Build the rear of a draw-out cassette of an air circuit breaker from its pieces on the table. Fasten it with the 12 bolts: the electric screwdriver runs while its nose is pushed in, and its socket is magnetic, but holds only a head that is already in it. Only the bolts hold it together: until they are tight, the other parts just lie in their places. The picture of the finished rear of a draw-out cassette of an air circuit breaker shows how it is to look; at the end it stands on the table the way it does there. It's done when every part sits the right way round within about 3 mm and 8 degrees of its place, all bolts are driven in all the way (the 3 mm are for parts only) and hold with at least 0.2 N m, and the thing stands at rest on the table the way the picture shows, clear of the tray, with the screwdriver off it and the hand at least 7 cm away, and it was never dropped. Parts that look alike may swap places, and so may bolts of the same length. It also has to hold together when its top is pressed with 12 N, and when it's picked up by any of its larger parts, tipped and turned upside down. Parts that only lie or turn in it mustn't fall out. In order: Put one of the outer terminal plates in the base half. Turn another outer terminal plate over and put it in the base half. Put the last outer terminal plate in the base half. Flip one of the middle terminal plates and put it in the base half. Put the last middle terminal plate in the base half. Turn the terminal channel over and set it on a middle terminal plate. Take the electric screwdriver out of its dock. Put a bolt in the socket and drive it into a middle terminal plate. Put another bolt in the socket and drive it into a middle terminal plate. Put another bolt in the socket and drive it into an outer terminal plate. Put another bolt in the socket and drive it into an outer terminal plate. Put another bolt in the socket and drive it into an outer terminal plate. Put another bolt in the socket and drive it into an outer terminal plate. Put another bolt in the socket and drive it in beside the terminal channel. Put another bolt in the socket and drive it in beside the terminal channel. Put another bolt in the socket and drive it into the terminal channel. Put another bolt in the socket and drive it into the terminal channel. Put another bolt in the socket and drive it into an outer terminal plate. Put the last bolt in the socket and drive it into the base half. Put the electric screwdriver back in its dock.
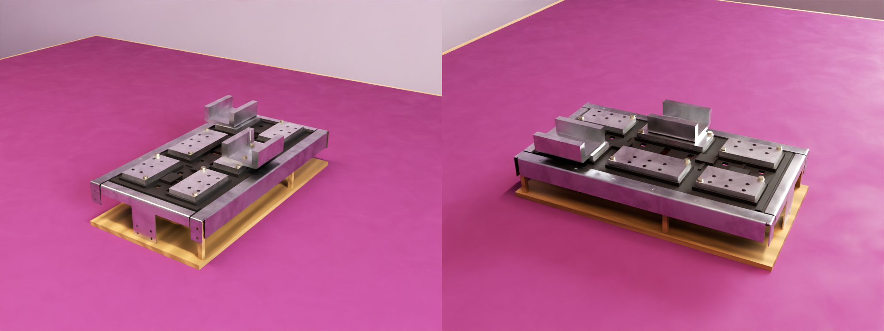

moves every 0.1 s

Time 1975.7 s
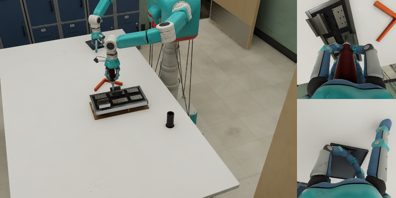C538 R407804808504600499400504506000t500495611i589500614m500505611r410500613e437720865 L450761641497600499428498570026t500520622i519500622m500481622r481500621e523693643

L503506499i461503467m501537472r536504474
L503504499i461503467m501537472r536504474
L502501499i461503467m501537472r536504474
L502496500i461503467m501537472r536504474
L502489500i461503467m501537472r536504474
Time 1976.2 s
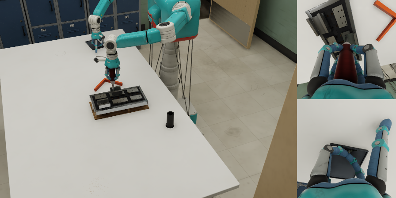C538 R407804808504600500400504506000t500495611i589500614m500505611r410500613e437720865 L450760641497600499428499570026t500520622i519500622m500481622r481500622e523693643

L501485500i461503467m501537472r536504474
L500480501i461503467m501537472r536504473
L501483501i461503467m501537472r536504473
L501488500i461503467m501537471r536504473
L501493500i461503467m501537471r536504473
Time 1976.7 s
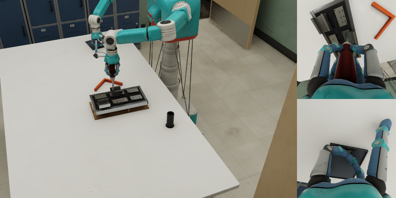C538 R406804808504600500400504506000t500495611i589500614m500505611r410500613e437719865 L450754641498600499428499570026t500520622i519500622m500481622r481500622e524690643

Li461503467m501537471r536504473
Li461503467m501537471r536504473
Li461503467m501537471r536504473
Li461503467m501537471r536504473
L501498500i461503467m501537471r536504473
Li461503467m501537471r536504473
Li461503467m501537471r536504473
Li461503467m501537471r536504473
Li461503467m501537471r536504473
Li461503467m501537471r536504473
Li461503467m501537471r536504473
Li461503467m501537471r536504473
Li461503467m501537471r536504473
Li461503467m501537471r536504473
Li461503467m501537471r536504473
Lt500471481i461503467m501537471r536504473
Li461503467m501537471r536504473
Li461503467m501537471r536504473
Li461503467m501537471r536504473
Li461503467m501537471r536504473
Li461503468m501537471r536504473
Li461503467m501537470r536504472
Li461503467m501537470r536504472
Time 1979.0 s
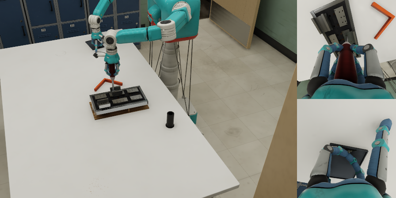C538 R406804808504600500400504506000t500495611i590500614m500505611r410500613e437719865 L450753641498600499428499570026t500520622i519500622m500481622r481500622e524690643

Li461503468m501537471r536504473
Li461503468m501537471r536504473
Li461503467m501537470r536504472
Li461503467m501537470r536504472
Li461503467m501537470r536504472
Li461503468m501537471r536504473
Li461503468m501537471r536504473
Li461503467m501538470r536504472
Li461503467m501538470r536504472
Li461503467m501538470r536504472
Li461503467m501538470r536504472
Li461503467m501538470r536503472
Li461503467m501538470r536503472
Li461503467m501538470r536503472
Li461503467m501538470r536503472
Li461503467m501538470r537503472
Li461503467m501538470r537503472
Li461503467m501538470r537503472
Li461503467m501538470r537503472
Li461503467m501538470r537503472
Li461503468m501538470r537503472
Li461503468m501538470r537503472
Li461503468m501538470r537503472
Li461503468m501538470r537503472
Li461503468m501538470r537503472
Li461503468m501538470r537503472
Li461503468m501538470r537503472
Li461503468m501538470r537503472
Li461503468m501538470r537503472
Li461503468m501538470r537503472
Li461503468m501538470r537503472
Li461503468m501538470r537503472
Li461503468m501538470r537503472
Li461503468m501538470r537503472
Li461503468m501538470r537503472
Li461503468m501538470r537503472
Li461503468m501538470r537503472
Li461503468m501538470r537503472
Li461503468m501538470r537503472
Li461503468m501538470r537503472
Li461503468m501538470r537503472
Li461503468m501538470r537503472
Li461503468m501538470r537503472
Li461503468m501538470r537503472
Li461503468m501538470r537503472
Li461503468m501538470r537503472
Li461503468m501538470r537503472
Li461503468m501538470r537503472
Li461503468m501538470r537503472
Li461503468m501538470r537503472
Li461503468m501538469r537503471
Li461503468m501538469r537503471
Li461503468m501538469r537503471
Li461503468m501538469r537503471
Li461503468m501538469r537503471
Li461503468m501538469r537503471
Li461503468m501538469r537503471
Li461503468m501538469r537503471
Li461503468m501538469r537503471
Li461503468m501538469r537503471
Li461503468m501538469r537503471
Li461503468m501538469r537503471
Li461503468m501538469r537503471
Li461503468m501538469r537503471
Li461503468m501538469r537503471
Li461503468m501538469r537503471
Li461503468m501538469r537503471
Li461503468m501538469r537503471
Li461503468m501538469r537503471
Li461503468m501538469r537503471
Li461503468m501538469r537503471
Li461503468m501538469r537503471
Li461503468m501538469r537503471
Li461503468m501538469r537503471
Li461503468m501538469r537503471
Li461503468m501538469r537503471
Li461503468m501538469r537503471
Li461503468m501538469r537503471
Li461503468m501538469r537503471
Li461503468r537503471
Li461503468r537503471
Li461503468r537503471
Li461503468r537503471
Li461503468r537503471
Li461503468r537503471
Li462503468r537503471
Li462503468r537503471
Li462503468r537503471
Li462503468r537503471
Li462503468r537503471
Li462503468r537503471
Li462503468r537503471
Li462503469r537503471
Li462503469r537503471
R501497500 Li462503469r537503471
R501494500 Li462503468r537503471
R501491500i501500499 Li462503469r537503471
R500490500r501500501 Lt500472482i462503469r537503471
